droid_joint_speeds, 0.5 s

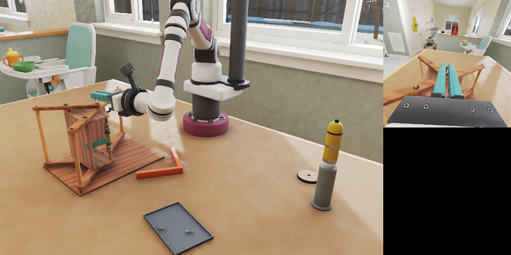R joints -28 52 91 -111 124 -77, 417 -30 983, 9 -99 -9, -100 -9 0, 6. Camera 865 758 1261, -66 -64 -40, -69 72 0

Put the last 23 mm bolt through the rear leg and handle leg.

[-0.01, 0.02, -0.01, 0.01, 0.00, 0.01, 1.00]
